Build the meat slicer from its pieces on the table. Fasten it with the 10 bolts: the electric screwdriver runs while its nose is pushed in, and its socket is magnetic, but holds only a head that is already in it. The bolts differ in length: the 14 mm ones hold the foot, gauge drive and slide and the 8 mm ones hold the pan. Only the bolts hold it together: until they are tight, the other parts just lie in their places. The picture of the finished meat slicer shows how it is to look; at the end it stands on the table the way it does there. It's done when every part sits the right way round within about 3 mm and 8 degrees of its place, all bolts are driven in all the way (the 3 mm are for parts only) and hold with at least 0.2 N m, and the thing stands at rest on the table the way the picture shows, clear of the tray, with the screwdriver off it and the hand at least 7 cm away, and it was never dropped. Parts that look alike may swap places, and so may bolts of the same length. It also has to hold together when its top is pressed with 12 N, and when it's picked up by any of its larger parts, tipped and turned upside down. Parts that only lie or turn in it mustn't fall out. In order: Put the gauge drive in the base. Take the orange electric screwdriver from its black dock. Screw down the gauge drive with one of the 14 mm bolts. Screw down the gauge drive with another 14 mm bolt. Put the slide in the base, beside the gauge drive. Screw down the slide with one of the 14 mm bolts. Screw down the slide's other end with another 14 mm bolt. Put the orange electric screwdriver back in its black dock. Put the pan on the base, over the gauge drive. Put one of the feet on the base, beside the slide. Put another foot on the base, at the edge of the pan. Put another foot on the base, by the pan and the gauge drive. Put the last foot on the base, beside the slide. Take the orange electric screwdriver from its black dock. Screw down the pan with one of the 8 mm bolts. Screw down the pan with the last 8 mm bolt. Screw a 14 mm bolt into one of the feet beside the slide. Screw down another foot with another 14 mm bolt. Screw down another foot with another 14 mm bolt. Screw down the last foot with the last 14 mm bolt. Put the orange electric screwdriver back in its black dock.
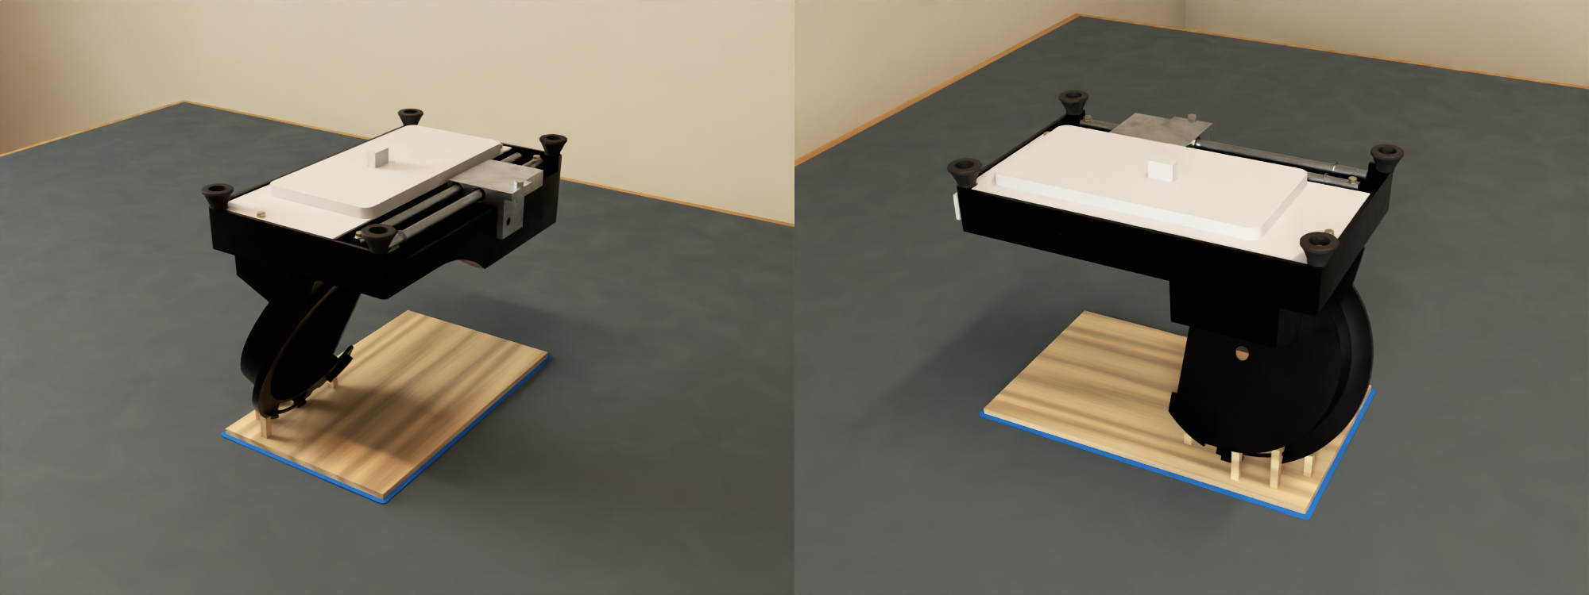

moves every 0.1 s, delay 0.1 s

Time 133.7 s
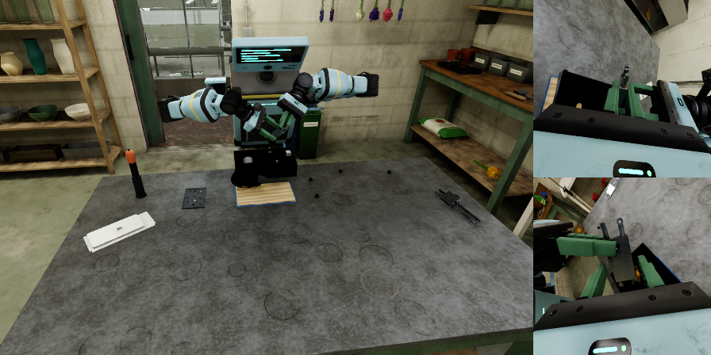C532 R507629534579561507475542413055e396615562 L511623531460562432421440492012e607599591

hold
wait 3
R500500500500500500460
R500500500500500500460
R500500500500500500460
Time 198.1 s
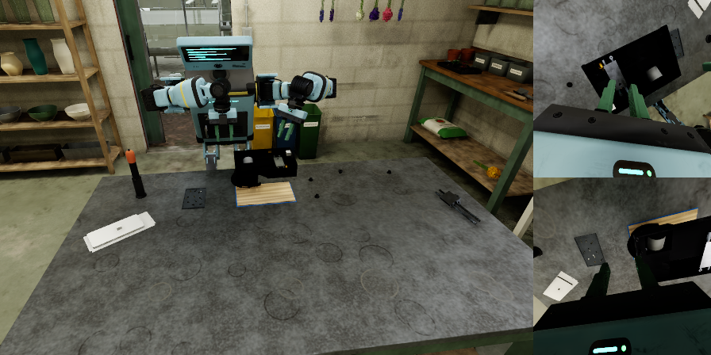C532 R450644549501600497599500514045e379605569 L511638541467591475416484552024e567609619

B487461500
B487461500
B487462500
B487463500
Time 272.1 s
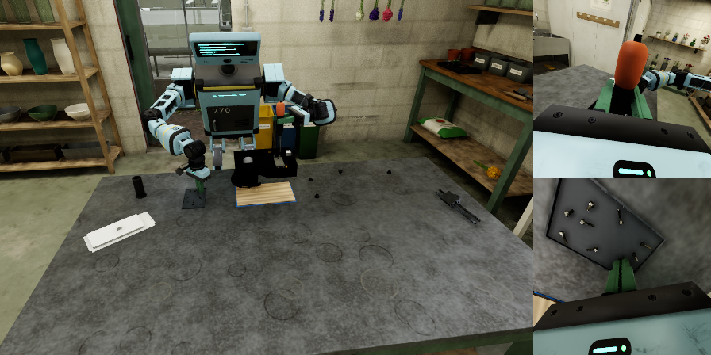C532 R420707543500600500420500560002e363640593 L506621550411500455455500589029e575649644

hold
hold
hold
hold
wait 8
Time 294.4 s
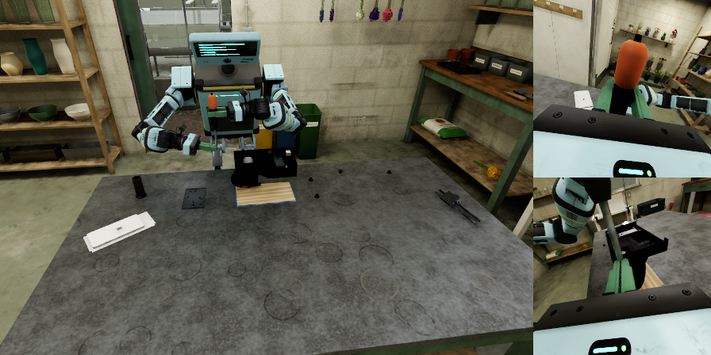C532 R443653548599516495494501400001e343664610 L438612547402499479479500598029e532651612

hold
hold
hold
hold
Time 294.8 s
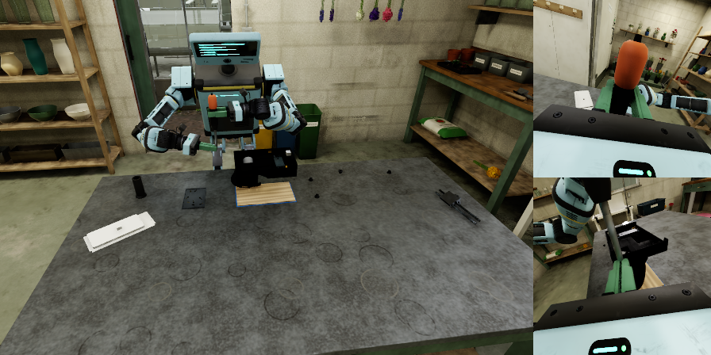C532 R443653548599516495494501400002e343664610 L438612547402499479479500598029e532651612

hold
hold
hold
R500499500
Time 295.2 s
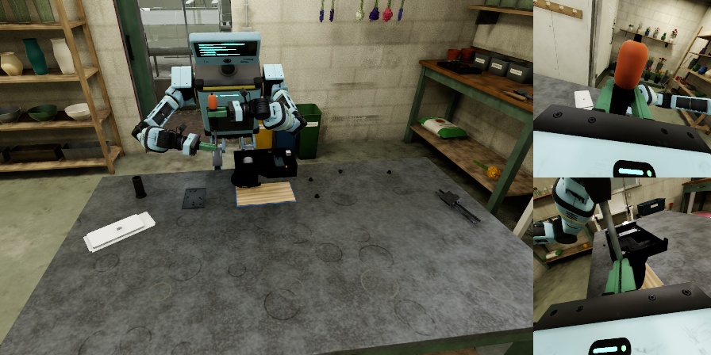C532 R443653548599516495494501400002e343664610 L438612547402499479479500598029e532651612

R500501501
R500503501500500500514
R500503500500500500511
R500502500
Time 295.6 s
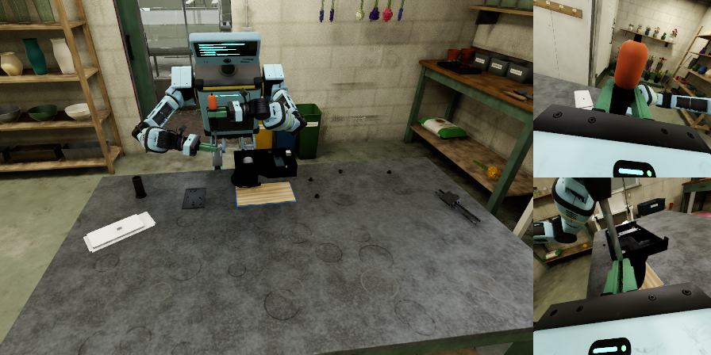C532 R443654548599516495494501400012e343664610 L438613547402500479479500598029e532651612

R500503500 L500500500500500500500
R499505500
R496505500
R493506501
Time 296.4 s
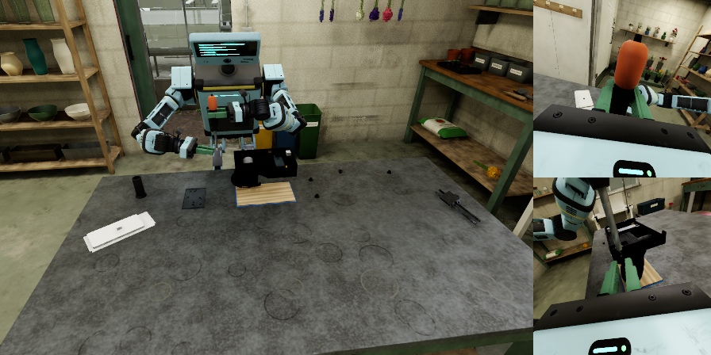C532 R439657548599516495494501400012e341666612 L438613547402500480480500598029e532651612

hold
hold
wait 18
L503499499
L509499497500499500500
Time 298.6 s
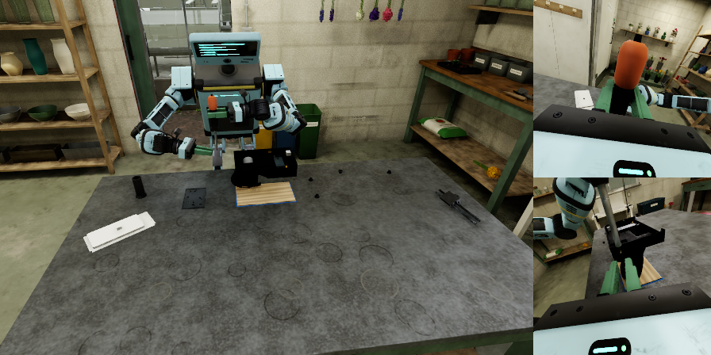C532 R438657548599516495494501400012e340666613 L438613547402500479479500598029e532651612

L519499494500498500500
L528498490500497500500
L537498486500495500500
L542497485500495500500
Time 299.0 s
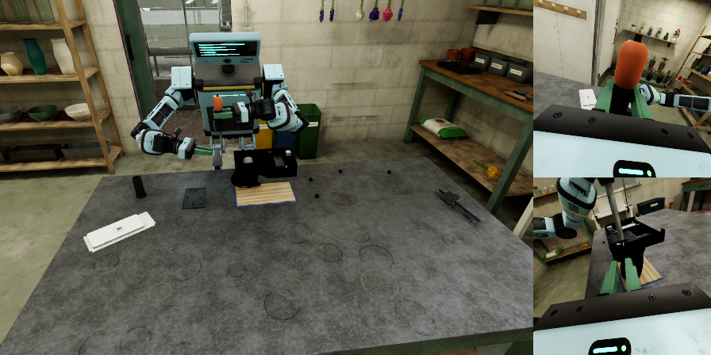C532 R438657548599516495494501400012e340666613 L445613544403500477477500597029e535651613

L545496485500495500500
L546495485500495500500
L546495485500495500500
L546497484500494500500
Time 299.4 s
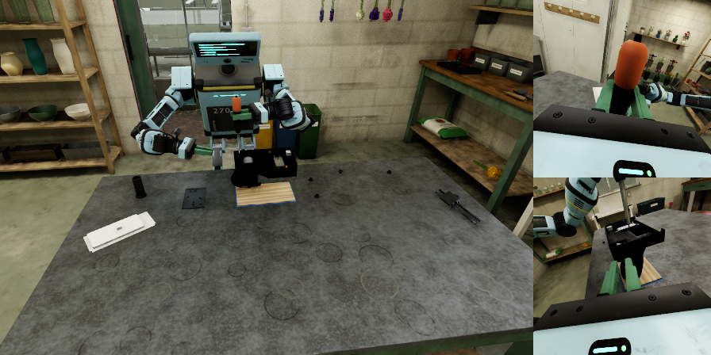C532 R438657548599516495494501400012e340666613 L468611536405500468468500595029e544649617

L546498484500494500500
L545498484500495500500
L544497483500495500500
L543497483500495500500
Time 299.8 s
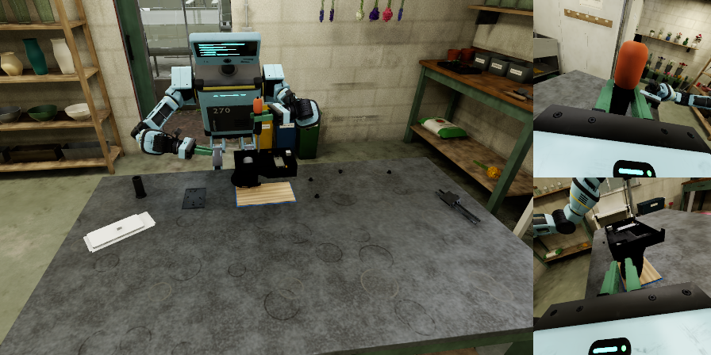C532 R438657548599516495494501400012e340666613 L486611530408500461461500592029e548646618

L536500486500496500500
L528505491500496500500
L517511495
L509515497
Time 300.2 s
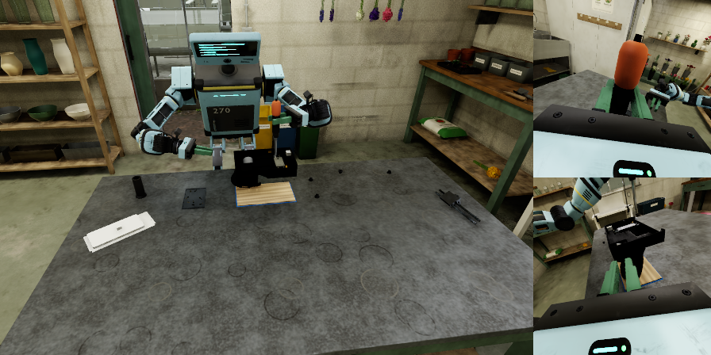C532 R438657548599516495494501400012e340666613 L501611524410500456456500590029e550643618

L502517499
L499516501
L499511501
L500508501
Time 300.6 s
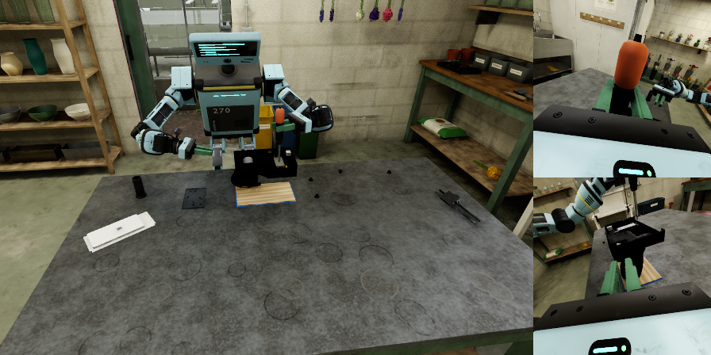C532 R438657548599516495494501400012e340666613 L504618523411500455455500589029e551646619

hold
L500501500
hold
hold
hold
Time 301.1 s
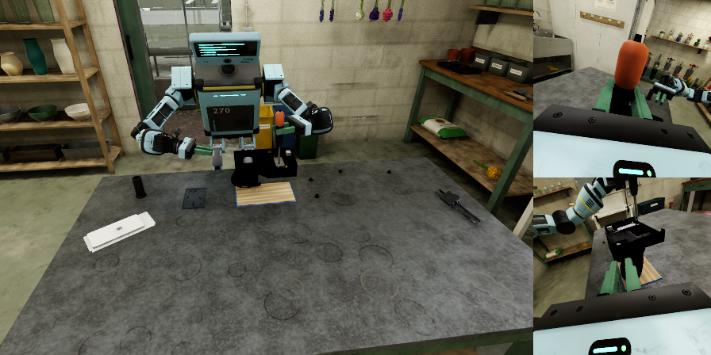C532 R438657548599516495494501400012e340666613 L504621523411500455455500589029e551648620

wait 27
L500500501
L499501501
L499503500
L499504499
L500504499
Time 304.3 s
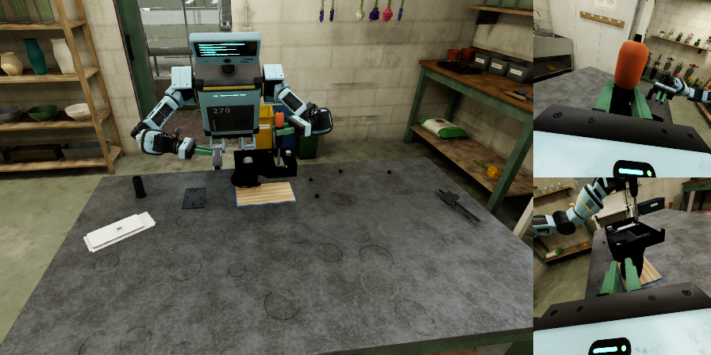C532 R438657548599516495494501400012e340666613 L504622523411500455455500589029e551648620

L500503500
L500503500
L500503501
L500503501
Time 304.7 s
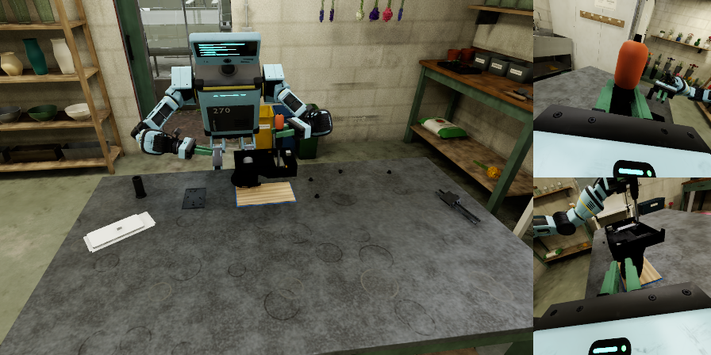C532 R438657548599516495494501400012e340666613 L504624523411500455455500589029e550649620

L500503500
hold
L500499500
hold
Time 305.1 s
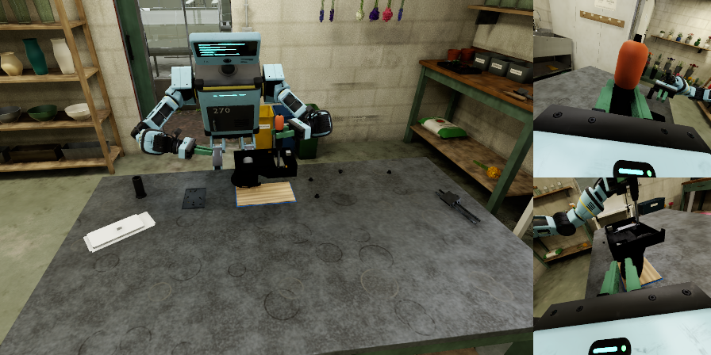C532 R438657548599516495494501400012e340666613 L504625523411500455455500589029e550650620

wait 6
L500500501
L499500501
L499501500
hold
L500501499
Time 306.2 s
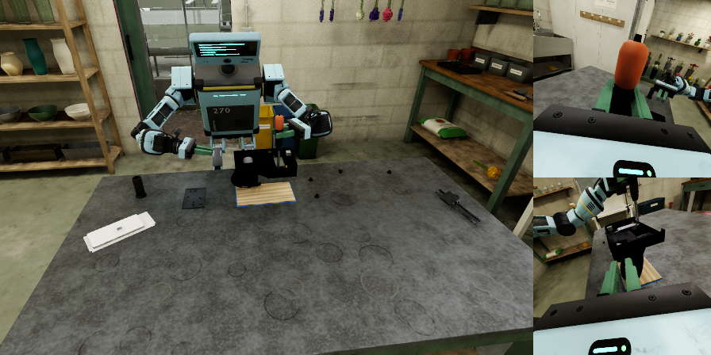C532 R438657548599516495494501400012e340666613 L503625523411500455455500589029e550650620

hold
L501500499
L501500500
hold
L501500501
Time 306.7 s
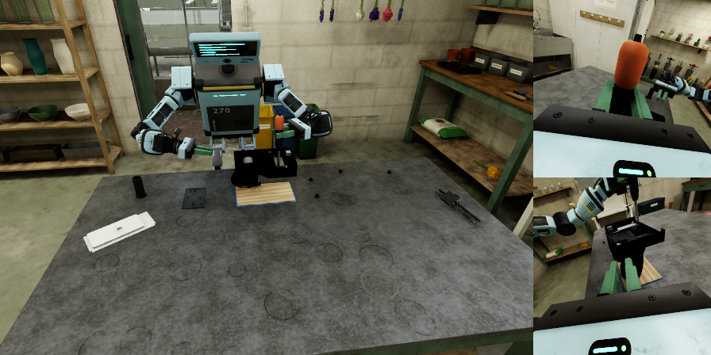C532 R438657548599516495494501400012e340666613 L504625523411500455455500589029e550650620

hold
L500500501
L499500501
hold
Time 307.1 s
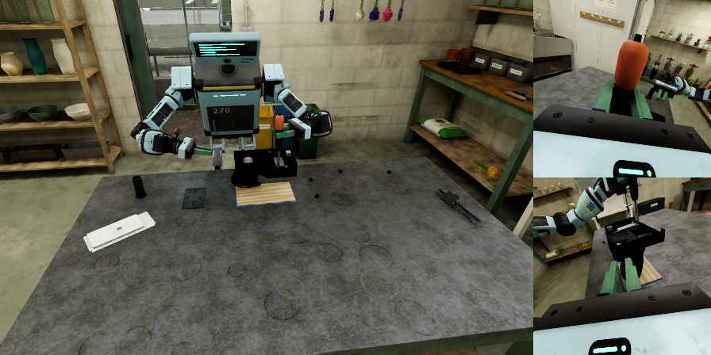C532 R438657548599516495494501400012e340666613 L504625523411500455455500589029e551650621

L499500500
L500500500
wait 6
L500501500
L500502500
L500503500
L500504499
L500504499
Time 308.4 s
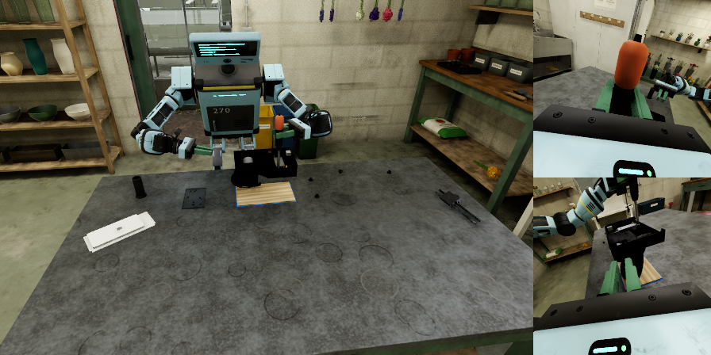C532 R438657549599516495494501400012e340666613 L504625523411500455455500589029e551650621

L500504500
L500505500
hold
hold
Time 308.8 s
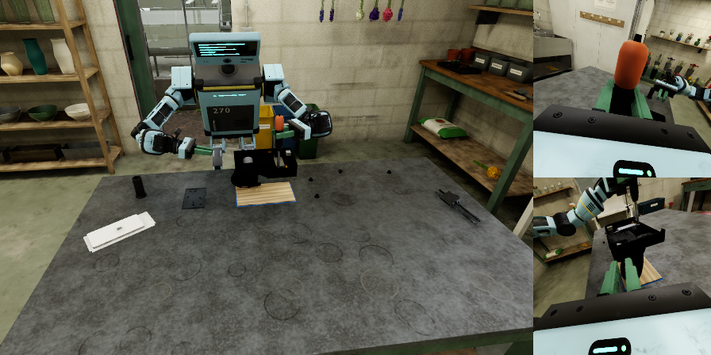C532 R438657549599516495494501400012e340666613 L504625523411500455455500589029e551650621

L500505499
hold
hold
L500505499
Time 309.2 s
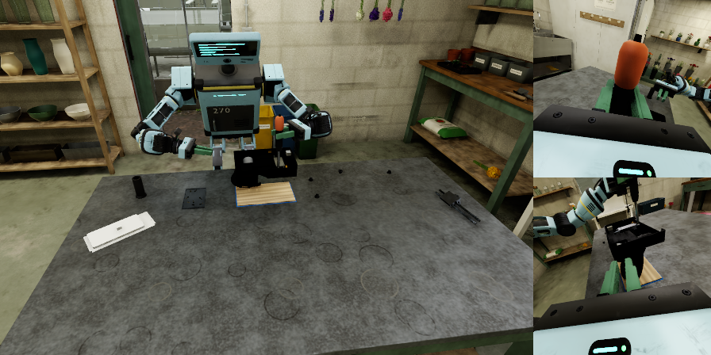C532 R438657549599516495494501400012e340666613 L504625523411500455455500589029e550651621

hold
hold
L500505499
hold
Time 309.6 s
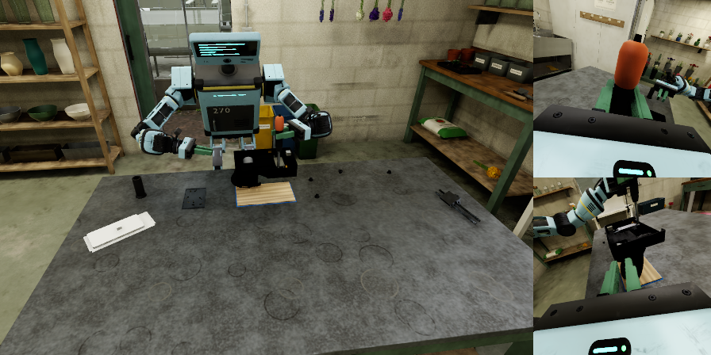C532 R438657549599516495494501400012e340666613 L504626523411500455455500589029e550651621

hold
L500505499
hold
hold
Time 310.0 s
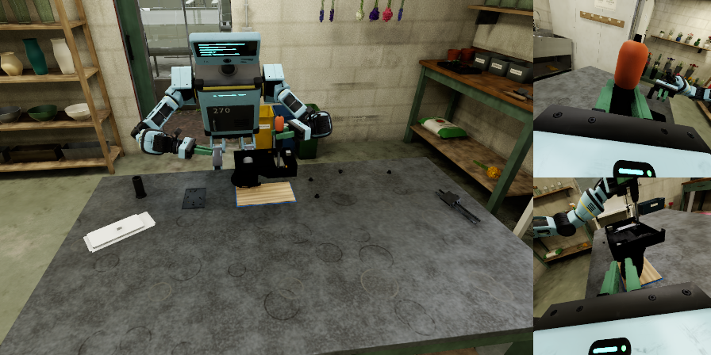C532 R438657549599516495494501400012e340666613 L504626523411500455455500589029e550651621

hold
L500505500
hold
hold
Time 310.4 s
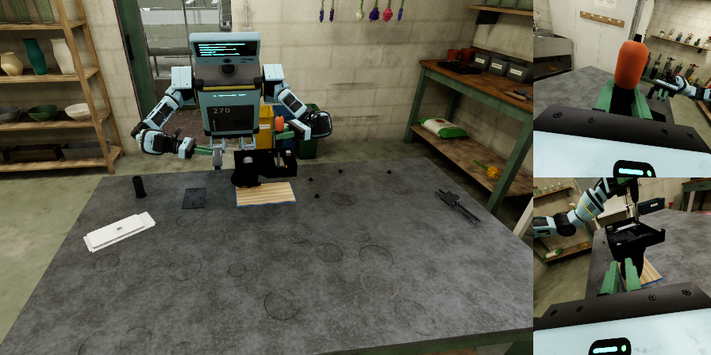C532 R438657549599516495494501400012e340666613 L504626523411500455455500589029e550651621

hold
hold
L500505499
hold
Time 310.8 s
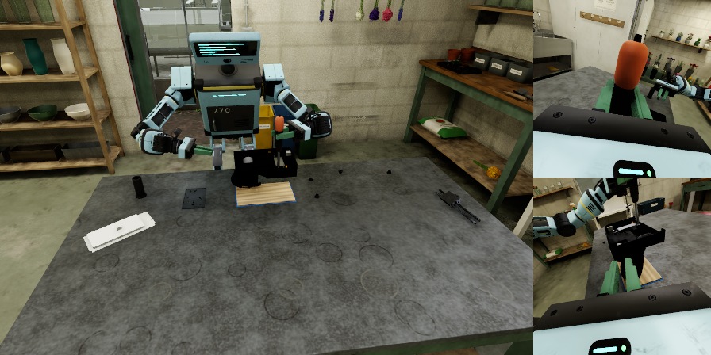C532 R438657549599516495494501400012e340666613 L504626523411500455455500589029e551651621

hold
hold
L500505499
hold
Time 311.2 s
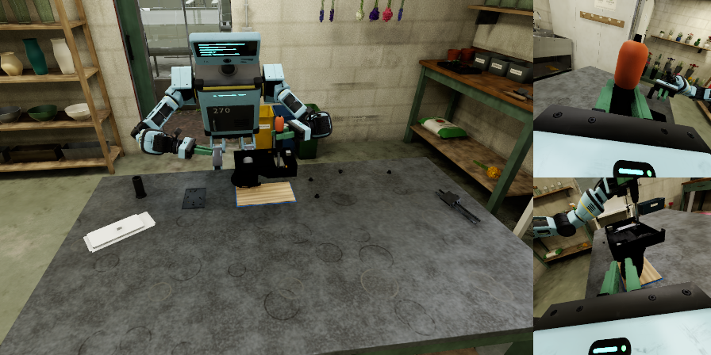C532 R438657549599516495494501400012e340666613 L504626523411500455455500589029e550651621

hold
L500505499
hold
L500506499
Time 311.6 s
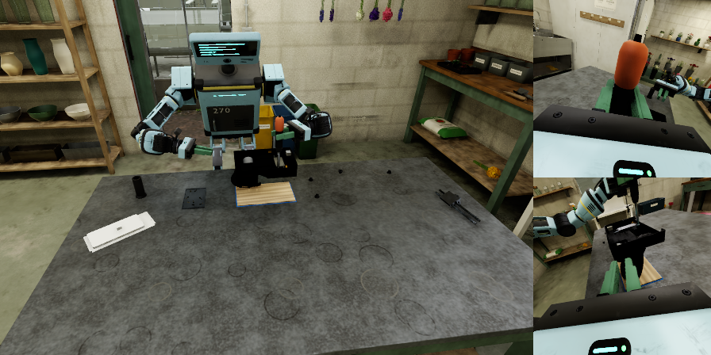C532 R438657549599516495494501400012e340666613 L504626523411500455455500589029e550651621

hold
hold
hold
hold
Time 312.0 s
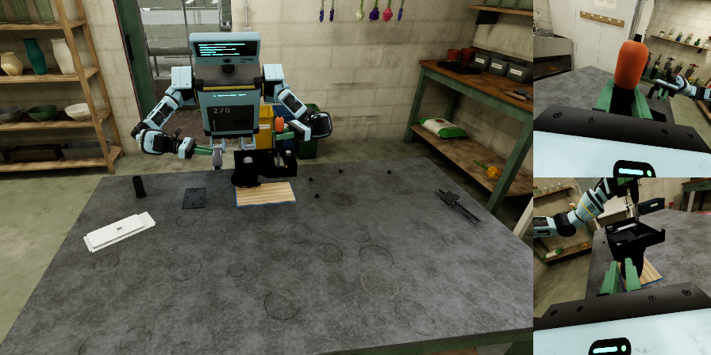C532 R438657549599516495494501400012e340666613 L504626523411500455455500589029e550651621

hold
hold
hold
hold
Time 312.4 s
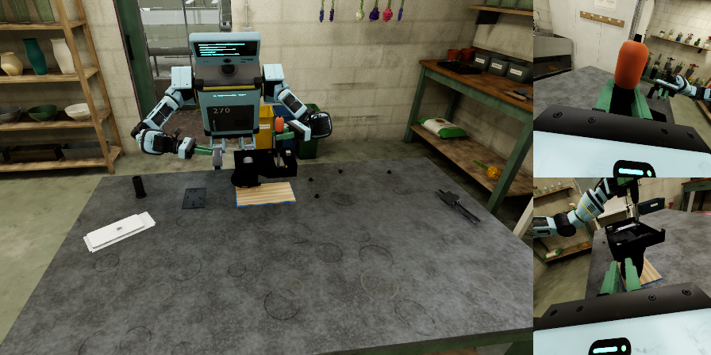C532 R438657549599516495494501400012e340666613 L504627523411500455455500589029e550651621

L500506499
hold
L500505499
hold
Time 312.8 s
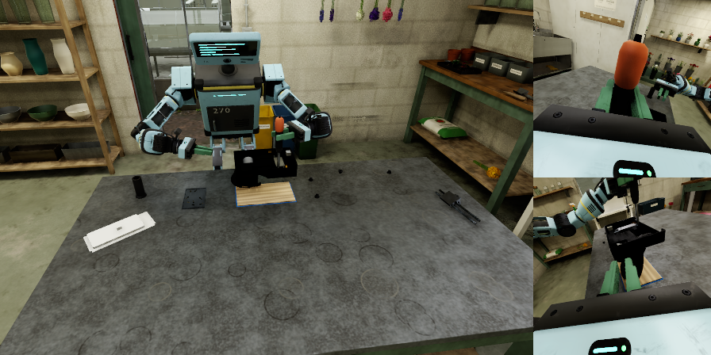C532 R438657549599516495494501400012e340666613 L504627523411500455455500589029e550651621

hold
hold
hold
L499506500
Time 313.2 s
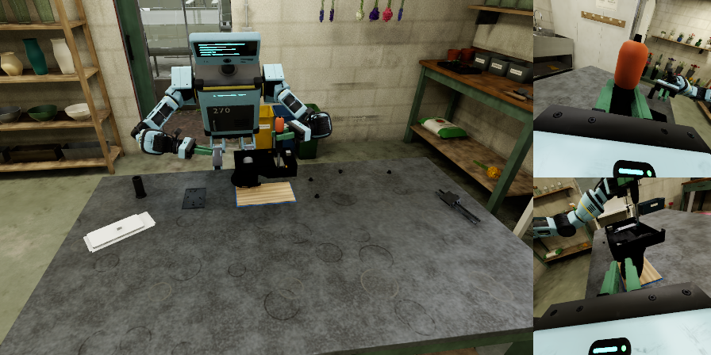C532 R438657549599516495494501400012e340666613 L504627523411500454454500589029e551651621

hold
hold
hold
hold
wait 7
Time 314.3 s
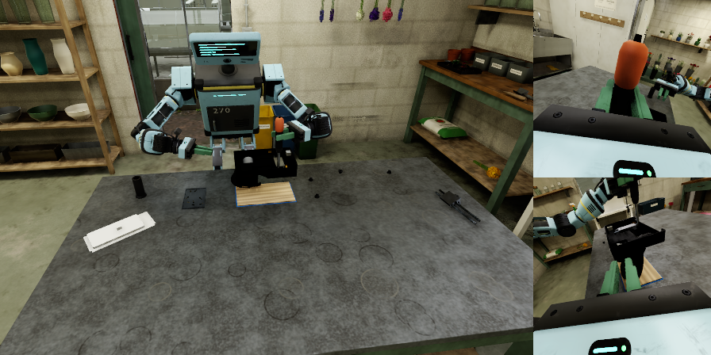C532 R438657549599516495494501400012e340666613 L504627523411500455455500589029e550651621

hold
hold
hold
hold
hold
L500505499
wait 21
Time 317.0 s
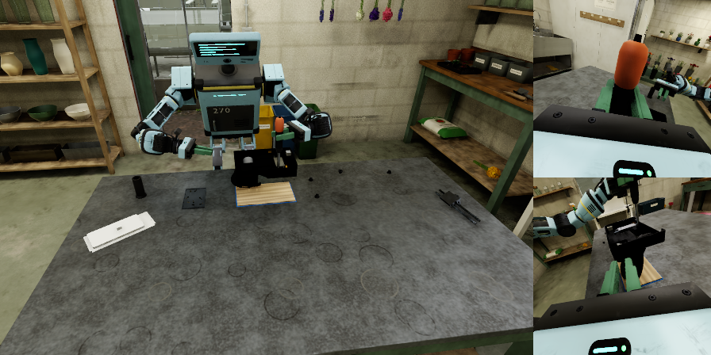C532 R438657549599516495494501400012e340666613 L504627523411500455455500589029e550651621

hold
hold
hold
hold
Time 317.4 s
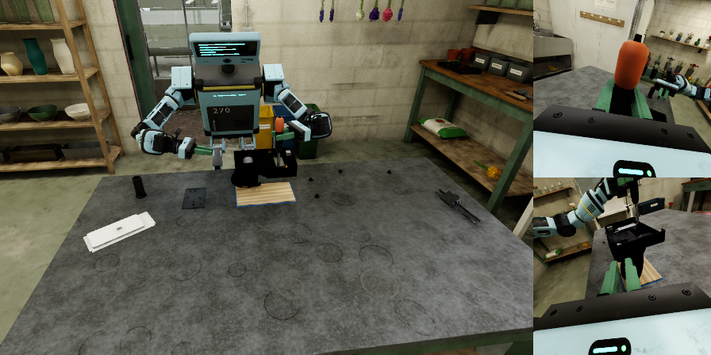C532 R438657549599516495494501400012e340666613 L504627523411500455455500589029e550651621

hold
hold
hold
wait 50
R500496499 L500504499
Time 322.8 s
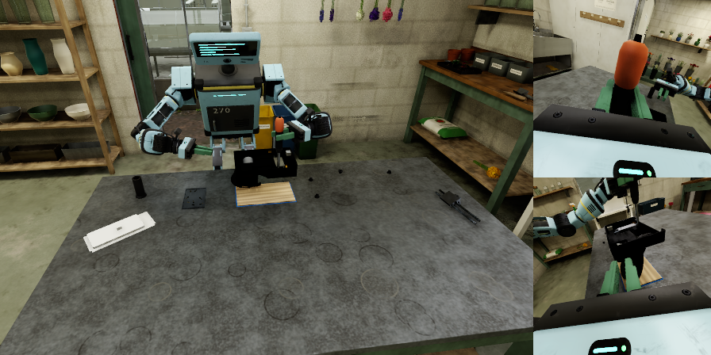C532 R438657549599516495494501400012e340666613 L504627523411500455455500589029e550651621

R500489499 L500503500
R501477499 L500502500
R501467499 L500500500
R501457499 L500497500
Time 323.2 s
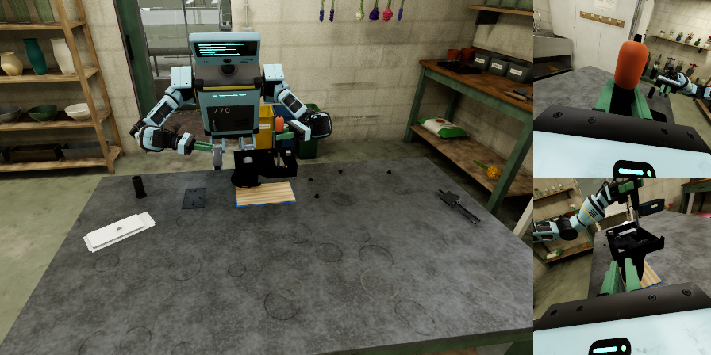C532 R438650548599516495495501400012e340664611 L504626523411500455455500589029e550651621

R501451500 L500495501500500500500
R500447501 L500489501
R498448501 L501481501
R498449500 L500475501
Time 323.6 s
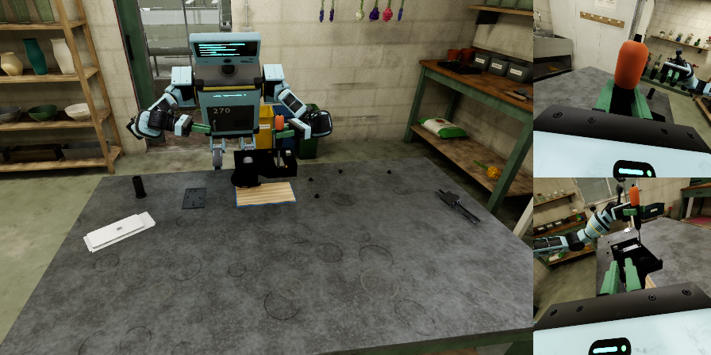C532 R438628548599516495494501400012e340653606 L504623523411500455455500589029e551650621

R499450500 L500474500
R499449501 L500471500
R499447503 L501469500
R499452502 L500475500
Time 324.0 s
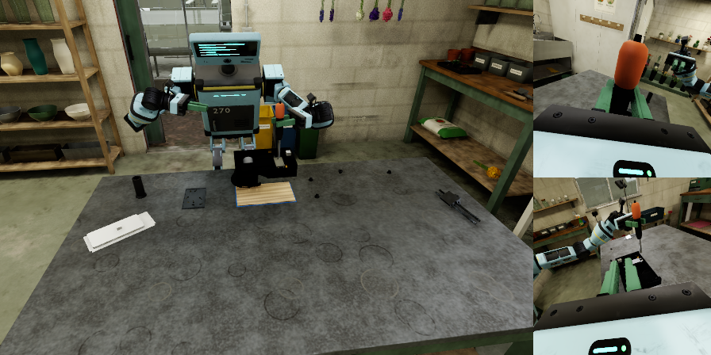C532 R438602549599516495495501400012e343638600 L504610523411500455455500589029e551641618

R499457501 L499482500
R500468500 L499491500
R500480500
R500490500 L500499500
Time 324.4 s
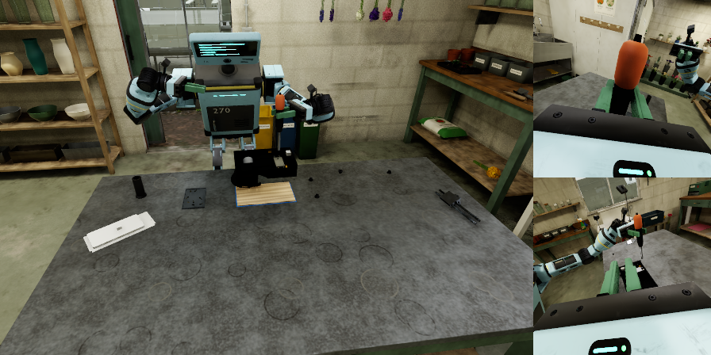C532 R437588549599516495494501400012e346630598 L504605523411500455455500589029e550638617

R500497500500500500500
hold
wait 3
B500501500
B501502500
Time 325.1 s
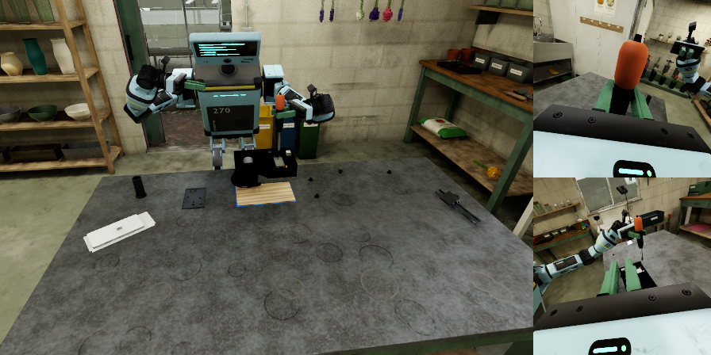C532 R437587549599516495495501400012e347628598 L504605523411500455455500589029e550638617

B501504500
B502507500
B502509500
B503511500
